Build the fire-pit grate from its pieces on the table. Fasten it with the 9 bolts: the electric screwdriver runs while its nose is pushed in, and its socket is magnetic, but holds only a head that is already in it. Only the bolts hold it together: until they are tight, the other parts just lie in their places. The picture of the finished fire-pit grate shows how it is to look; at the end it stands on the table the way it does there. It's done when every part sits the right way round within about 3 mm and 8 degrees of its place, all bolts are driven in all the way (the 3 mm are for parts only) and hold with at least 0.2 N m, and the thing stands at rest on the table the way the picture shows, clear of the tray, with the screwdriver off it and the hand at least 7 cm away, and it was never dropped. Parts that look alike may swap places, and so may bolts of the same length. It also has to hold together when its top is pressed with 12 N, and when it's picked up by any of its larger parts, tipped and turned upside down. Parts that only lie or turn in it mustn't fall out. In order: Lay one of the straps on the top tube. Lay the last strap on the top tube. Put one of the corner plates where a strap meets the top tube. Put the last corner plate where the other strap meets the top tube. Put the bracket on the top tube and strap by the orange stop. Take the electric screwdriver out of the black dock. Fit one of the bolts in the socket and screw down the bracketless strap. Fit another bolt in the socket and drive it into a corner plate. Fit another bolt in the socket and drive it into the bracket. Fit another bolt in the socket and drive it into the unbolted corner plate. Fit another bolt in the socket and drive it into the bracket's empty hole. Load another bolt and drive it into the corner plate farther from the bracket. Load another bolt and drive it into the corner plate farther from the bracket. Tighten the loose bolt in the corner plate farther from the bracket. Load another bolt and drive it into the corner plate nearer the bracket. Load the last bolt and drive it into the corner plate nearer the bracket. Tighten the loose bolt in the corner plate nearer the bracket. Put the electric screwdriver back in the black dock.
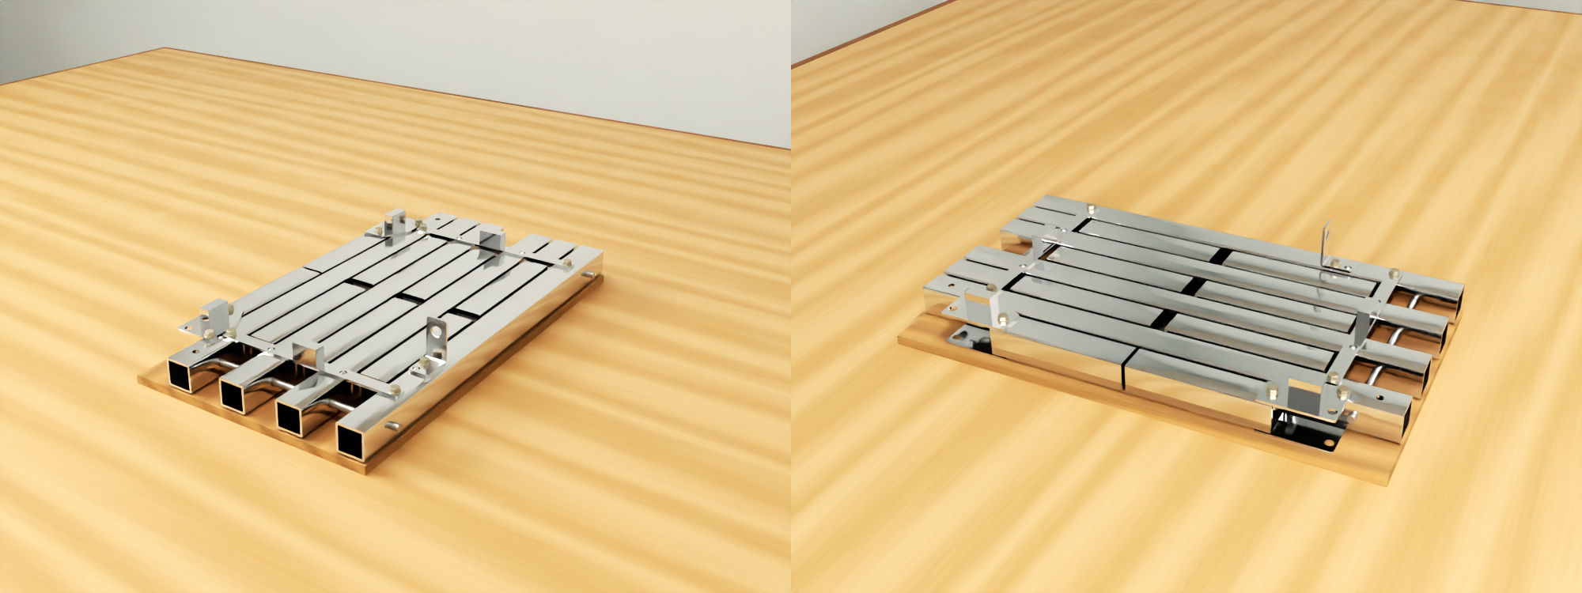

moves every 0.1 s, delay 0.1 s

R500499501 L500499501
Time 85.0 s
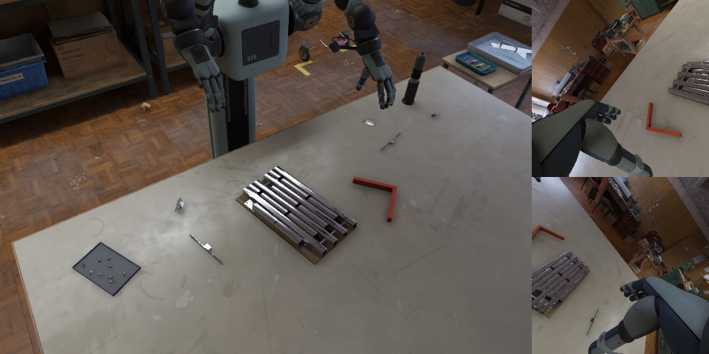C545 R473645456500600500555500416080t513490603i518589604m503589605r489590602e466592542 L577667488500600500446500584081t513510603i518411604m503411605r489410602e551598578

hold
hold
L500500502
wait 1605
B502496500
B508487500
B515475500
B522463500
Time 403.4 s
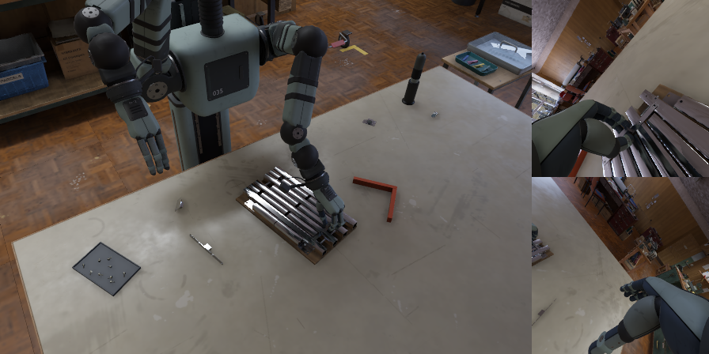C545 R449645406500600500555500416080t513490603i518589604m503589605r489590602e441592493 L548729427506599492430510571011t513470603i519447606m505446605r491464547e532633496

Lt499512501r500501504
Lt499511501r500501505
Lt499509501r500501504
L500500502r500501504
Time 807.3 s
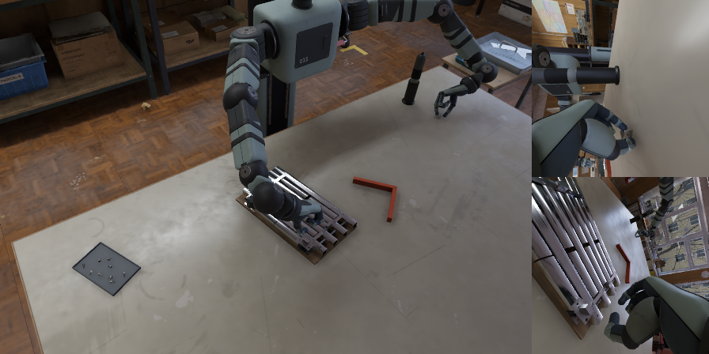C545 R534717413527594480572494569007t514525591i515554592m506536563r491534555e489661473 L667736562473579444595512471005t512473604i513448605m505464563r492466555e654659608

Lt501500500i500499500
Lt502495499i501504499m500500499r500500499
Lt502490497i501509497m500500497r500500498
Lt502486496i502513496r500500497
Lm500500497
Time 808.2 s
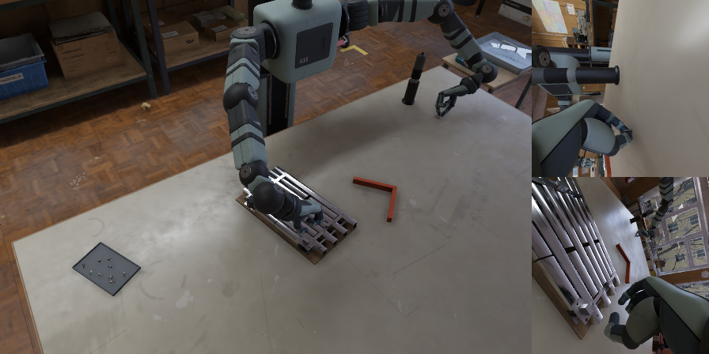C545 R534717413527594480572494569007t514525591i515554592m506536563r491534555e489661473 L667736562473579445595512471000t513465602i514456603m505463557r492466551e654659608

Lm500500497r500500498
Lr500499498
Lm500500498r500499498
Lm500499498
Lr500499498
hold
L499498501r500499499
L499495501
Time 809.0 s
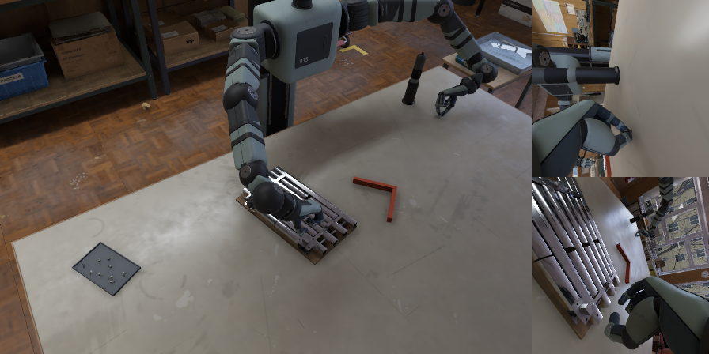C545 R534717413527594480572494569007t514525591i515554592m506536563r491534555e489661473 L667736562473579445595512471000t513465602i514456603m505462553r492464547e654659608

L499490501
L499486500
L499485500
L499486500
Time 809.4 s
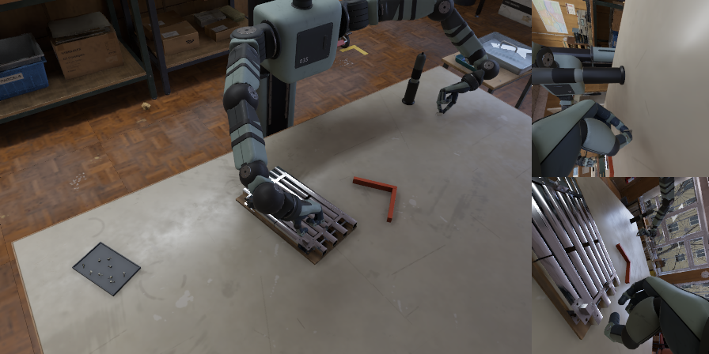C545 R534717413527594480572494569007t514525591i515554592m506536563r491534555e489661473 L667731562473579445595512471000t513465602i514456603m505462553r492464547e654656609

L499489500e500500502
L499494501
L499498501
hold
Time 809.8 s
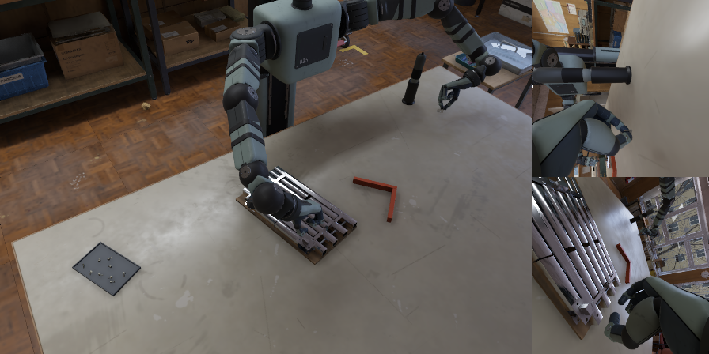C545 R535717413527594480572494569007t514525591i515554592m506536563r491534555e489661473 L668728561473579445595512471000t513465602i514456603m505462553r492464547e654656610

hold
hold
hold
L499499501
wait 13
Li501508497
hold
hold
hold
hold
hold
hold
hold
hold
hold
hold
Lt502492497
hold
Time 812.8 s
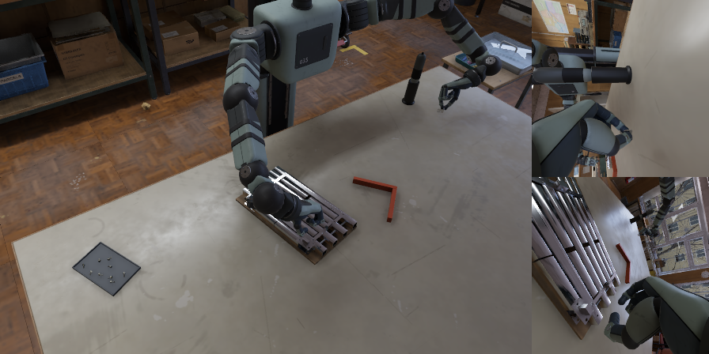C545 R534717413527594480572494569007t514525591i515554592m506536563r491534555e489661473 L668728562473579445595512471000t513465603i514456603m505462553r492464547e654656610

hold
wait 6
Lt501492497
hold
hold
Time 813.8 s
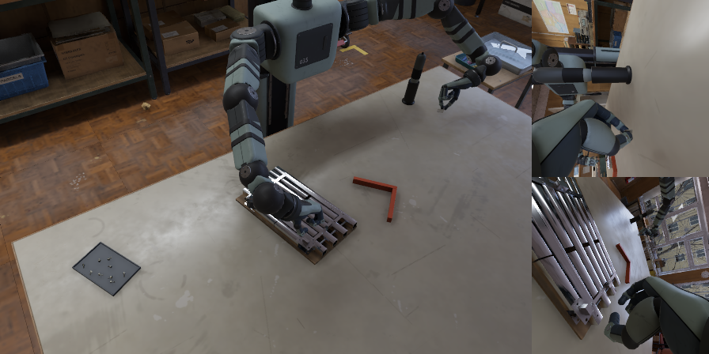C545 R534717413527594480572494569007t514525591i515554592m506536563r491534555e489661473 L668728562473579445595512471000t513465603i514456603m505462553r492464547e654656610

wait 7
L499496501501499501500
L499487501505495502500
L499478501510490504500
L498473500515485506500
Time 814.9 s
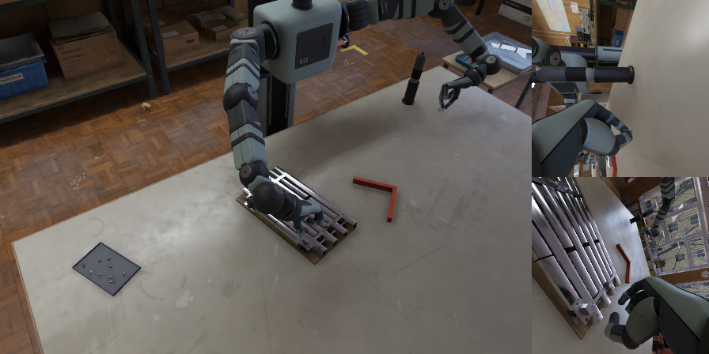C545 R535717413527594480572494569007t514525591i515554592m506536563r491534555e489661473 L668725562474581447596515476000t513465603i514456603m505462553r492464547e654653611

L498473500518482507500
L499474501519481508500
L500476501520480509500
L499478501521479510500
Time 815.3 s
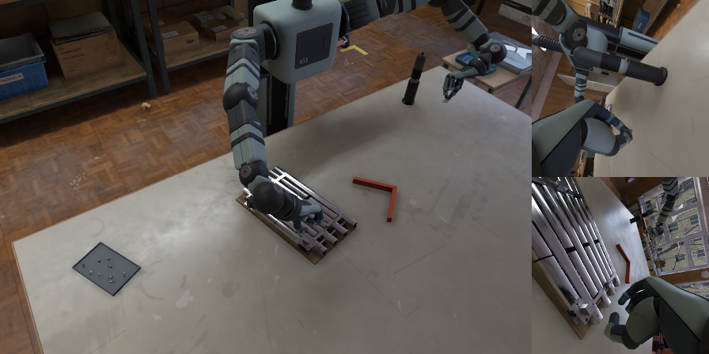C545 R534717413527594480572494569007t514525591i515554592m506536563r491534555e489661473 L668714562476591465595530512000t513465603i514456603m505462553r492464547e652645615

L499479500521480510500
L500481500520480510500
L501488500520480509500
L501501500520480510500
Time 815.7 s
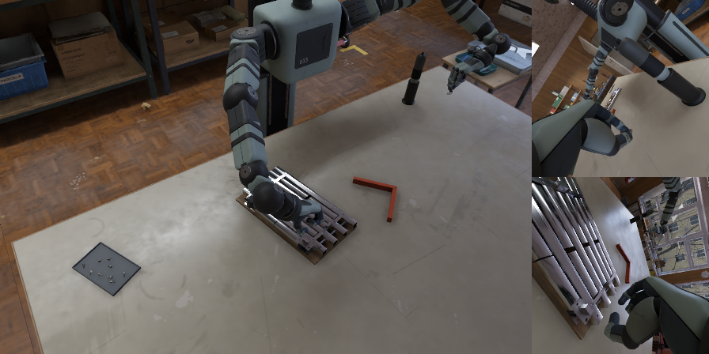C545 R534717413527594480572494569007t514525591i515554592m506536563r491534555e489661473 L669707563471594483583534544000t513465603i514456603m505462553r492464547e650641618

L500511500520480511500
L501518500520480511500
L501520500520480510500
L501521500520480511500
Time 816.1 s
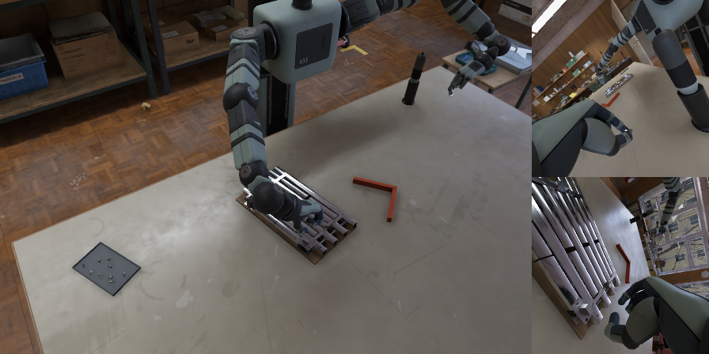C545 R534717413527594480572494569007t514525591i515554592m506536563r491534555e489661473 L669712563459591500561527575000t513465603i514456603m505462553r492464547e651644617

L501521500520481511500
L501522500519482510500
L501521500517483509500
L500520501514485508500
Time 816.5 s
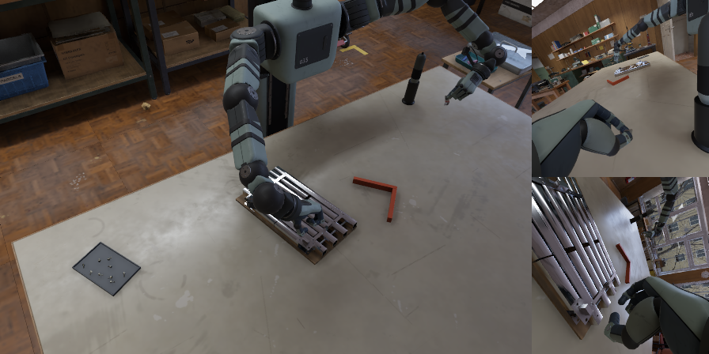C545 R535717413527594480572494569007t514525591i515554592m506536563r491534555e489661473 L669721563443582512534511593000t513465603i514456603m505462553r492464547e653650615

L500519502512488507500
L500518502510491506500
L500516502507493504500
L499513501
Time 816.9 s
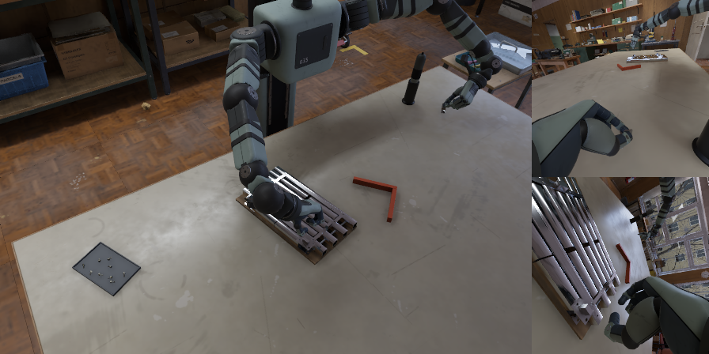C545 R534717413527594480572494569007t514525591i515554592m506536563r491534555e489661473 L669730563432572515517496598000t513465603i514456603m505462553r492464547e654656613

L498509500501499500500
L498504500i502508496
hold
hold
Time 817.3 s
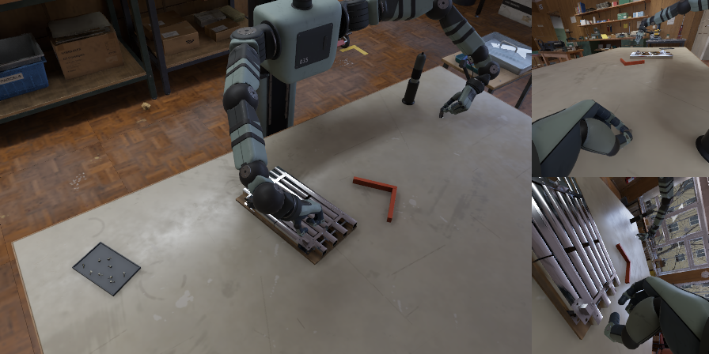C545 R534717413527594480572494569007t514525591i515554592m506536563r491534555e489661473 L669733563432572515516495599000t513465603i514456603m505462553r492464547e654658612

Li501508497
hold
hold
hold
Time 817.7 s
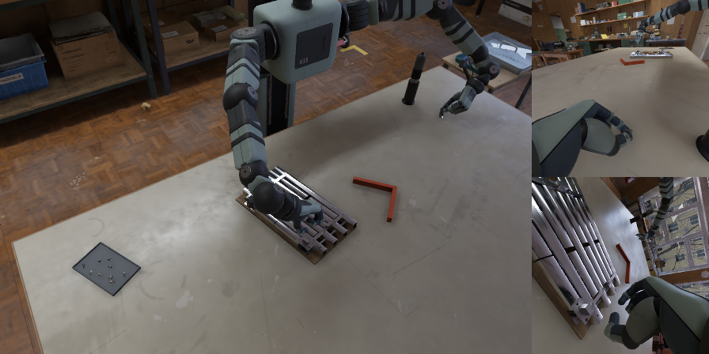C545 R534717413527594480572494569007t514525591i515554592m506536563r491534555e489661473 L669733563432572515516495599000t513465603i515456603m505462553r492464547e654658613

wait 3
Lt501495499i501505498
Lt500499500i500501500
Lt500501500i500499500
hold
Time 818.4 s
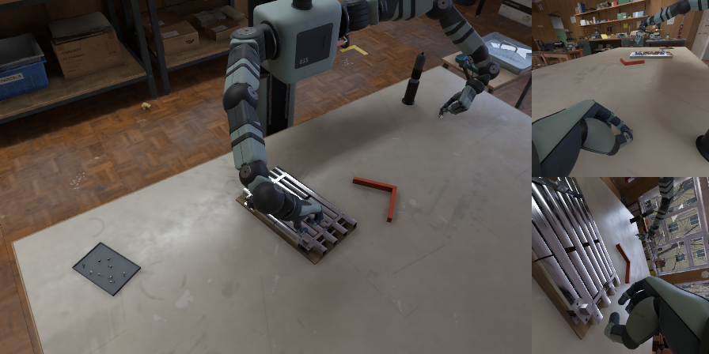C545 R534717413527594480572494569007t514525591i515554592m506536563r491534555e489661473 L669733563432572515516495599000t513466603i515455604m505462553r492464547e654658613

Lt500501500i500499500
Lt500501500i500499500
Lt500502500i500498500
hold
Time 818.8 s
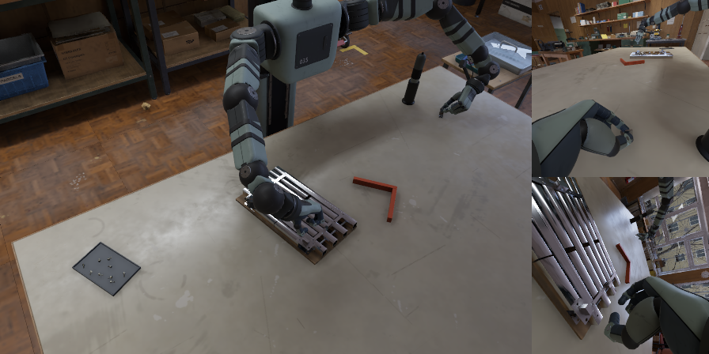C545 R534717413527594480572494569007t514525591i515554592m506536563r491534555e489661473 L669733563432572515516495599000t513468603i515453604m505462553r492464547e654658613

Lt500503500i499498500m500500502r500501502
Lt500504501i499497501m500501505r500501504
Lt500505501i499496501m500500505r500501504
L499497501i499496501r500501505
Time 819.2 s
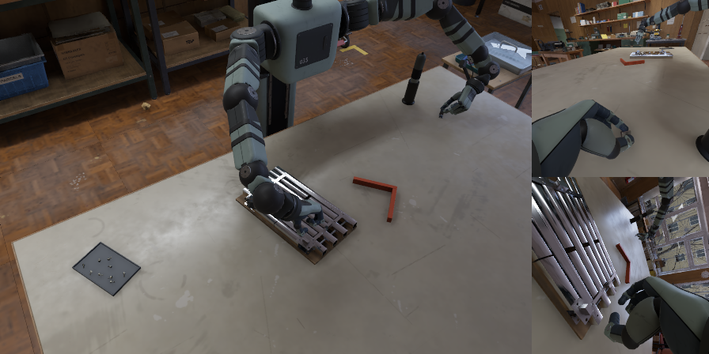C545 R534717413527594480572494569007t514525591i515554592m506536563r491534555e489661473 L669733563432572515516495599002t513471604i514450605m506463557r492465550e654658613

L499495500t500503501m500499503r500501505
L499491500m500500502
L499486500i499499500
L499480501m500500502r500500501
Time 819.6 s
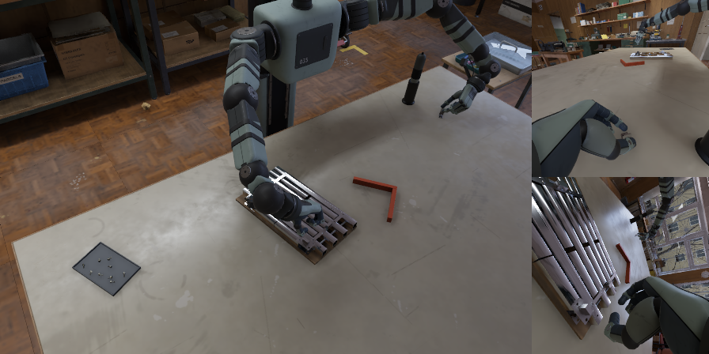C545 R535717413527594480572494569007t514525591i515554592m506536563r491534555e489661473 L669729563432572515516496599007t513474605i513447605m506463560r492466555e654655613

L499477501
L499479501
L499485501m500500501
hold
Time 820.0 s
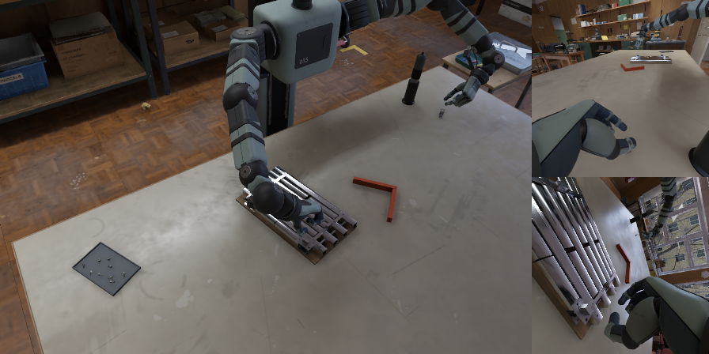C545 R534717413527594480572494569007t514525591i515554592m506536563r491534555e489661473 L670722563432572514516495599007t513474605i513447605m506463561r492466555e653650615

Lm500501501
L499499501
hold
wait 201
L499496501500500499500
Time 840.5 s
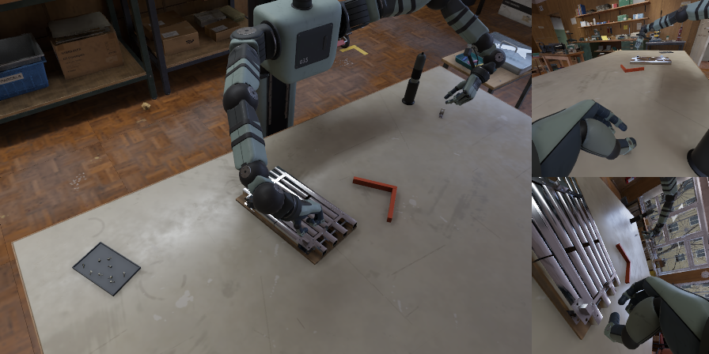C545 R534717413527594480572494569007t514525591i515554592m506536563r491534555e489661473 L670721563432572515516495599007t513474605i513447605m506463562r492466555e653650615

L499489501499500496500
L498485501497500492500
L497487501495500485500
L496493502493501480500e489477519
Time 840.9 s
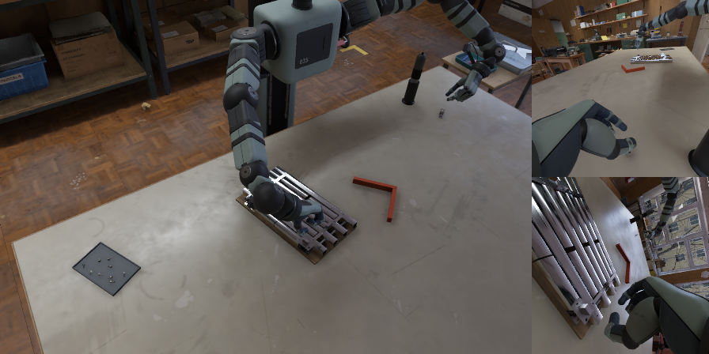C545 R535717413527594480572494569007t514525591i515554592m506536563r491534555e489661473 L670717563441580512516497599007t513474605i513447605m506463562r492466555e651643619

L496500503492501476500
L495505504492501476500
L496505503492501477500
L497505502493501479500e489484510
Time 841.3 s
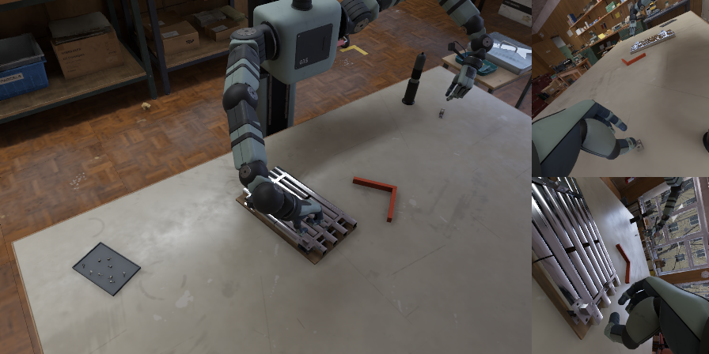C545 R534716413527594480572494569007t514525591i515554592m506536563r491534555e489661473 L669719564475597501517504598007t513474605i513447605m506463562r492466555e645635628

L497505501494501482500e491483502
L497506501495501484500e493485497
L497508501496501487500e497490495
L498510501497500491500e500495492
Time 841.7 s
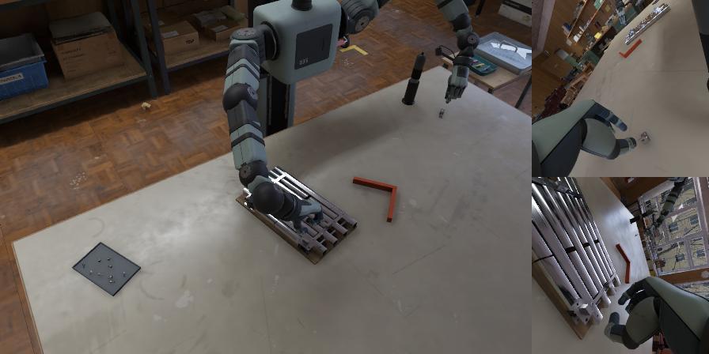C545 R534717413527594480572494569007t514525591i515554592m506536563r491534555e489661473 L669722564495600495520506598007t513474605i513447605m506463562r492466555e642629629

L499510500
L499509500
L499504500e503502495
hold
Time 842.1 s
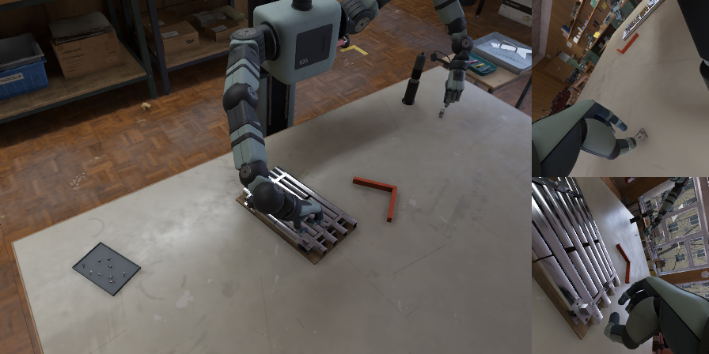C545 R535717413527594480572494569007t514525591i515554592m506536563r491534555e489661473 L669725564498600494520507598007t513474605i513447605m506463562r492466555e643629626

hold
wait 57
L499500501
L499505501
L498510501e505506493
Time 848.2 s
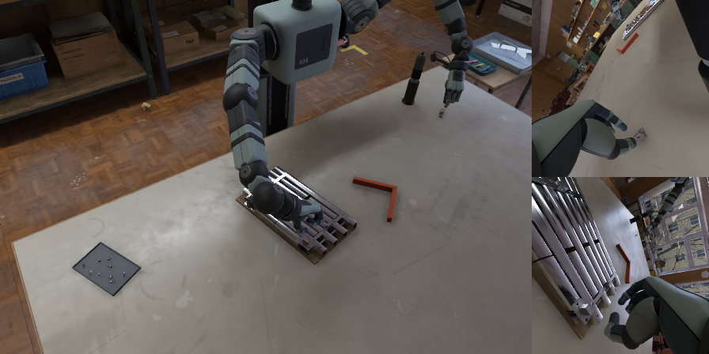C545 R534717413527594480572494569007t514525591i515554592m506536563r491534555e489661473 L669726564498600494520507598007t513474605i513447605m506463562r492466555e643629626

L498513500
L499512500500501499500e506507491
L499510500
L499507500
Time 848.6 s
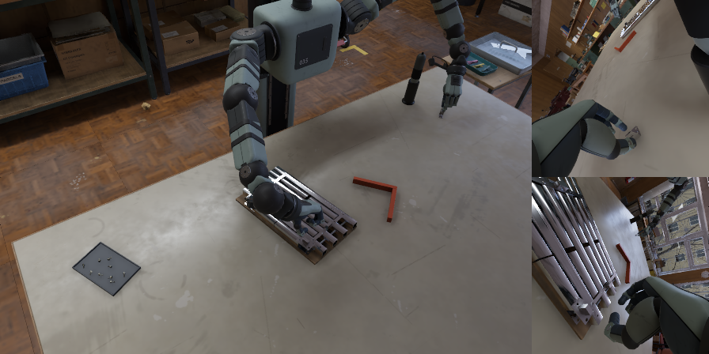C545 R534717413527594480572494569007t514525591i515554592m506536563r491534555e489661473 L669732564499600494521506598007t513474605i513447605m506463562r492466555e645632623

hold
hold
hold
L499500501t500496500i500502501
Lt500497499i500501500
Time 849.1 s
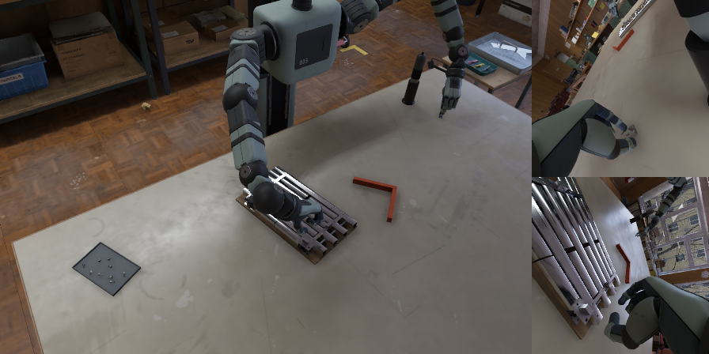C545 R534717413527594480572494569007t514525591i515554592m506536563r491534555e489661473 L669732564499600494521506598007t513474605i513447605m506463562r492466555e645633623

Lt501492498i501506498m500500499r500500499
Lt501487496i502512496m500500497r500500497
Lt501489497
Lt501490497i502509497m500500497
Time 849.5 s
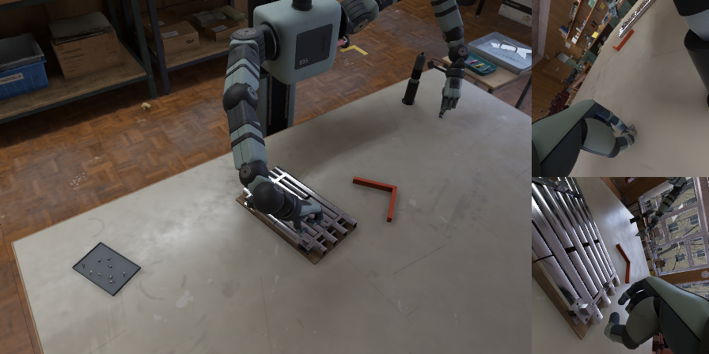C545 R534717413527594480572494569007t514525591i515554592m506536563r491534555e489661473 L669733564499600494520506598000t513465603i514455603m506463560r492466553e646633623

Lm500500497r500500498
Li501508497r500500498
Lt501492497m500500497r500500498
Lr500500498
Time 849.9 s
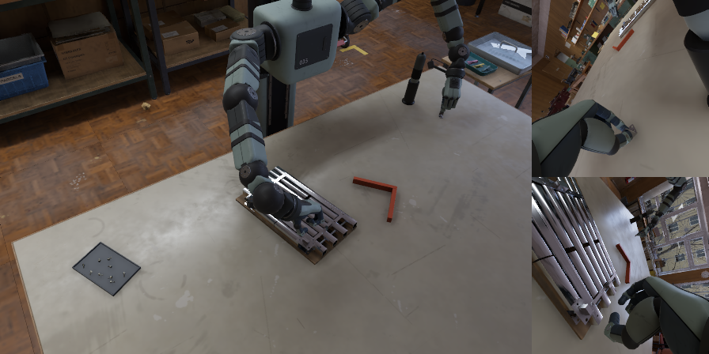C545 R534717413527594480572494569007t514525591i515554592m506536563r491534555e489661473 L669733564499600494520506598000t513464603i514455604m506463557r492466551e646633623

Lt501491497m500500497r500500498
Lr500499498
Li502509497m500500498r500499498
Lm500499498
L499495501r500499499
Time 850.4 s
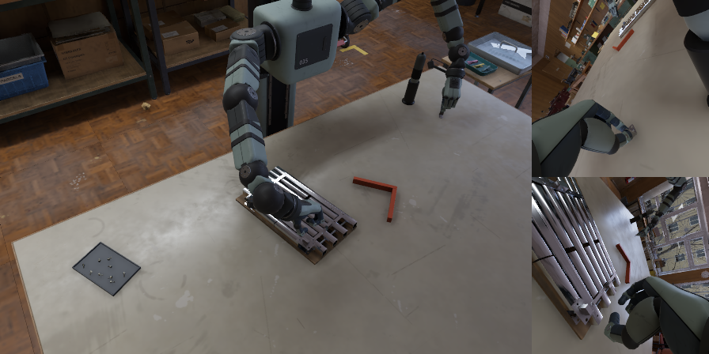C545 R534717413527594480572494569007t514525591i515554592m506536563r491534555e489661473 L669733564499600494520506598000t513464603i515455604m506463553r492465548e646633623

L499489501t501490496i501510496r500499499e497492497
L499481500e494484491
L499474499r500499499e491478485
L499471500e489476484
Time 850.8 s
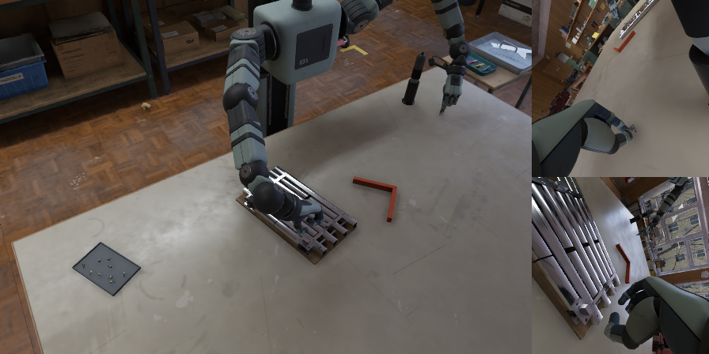C545 R535717413527594480572494569007t514525591i515554592m506536563r491534555e489661473 L669727564499600494520507598000t513464603i514455604m506462553r492464547e643626620

L499471500e489478486
L500475500e490482488
L500480500e492487487
L499487501
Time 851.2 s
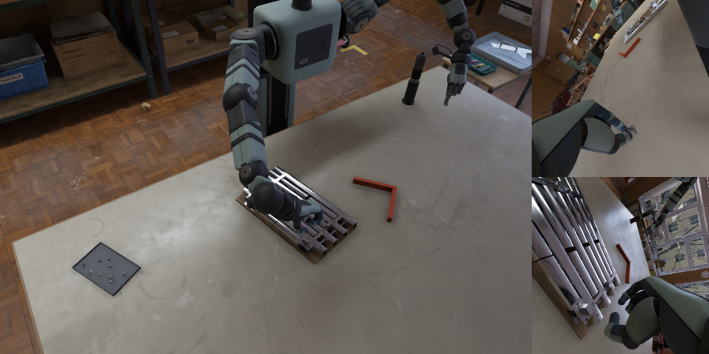C545 R534717413527594480572494569007t514525591i515554592m506536563r491534555e489661473 L669716563499600494520506598000t513464603i514455604m506462553r492464547e638618615

L499494501
hold
hold
hold
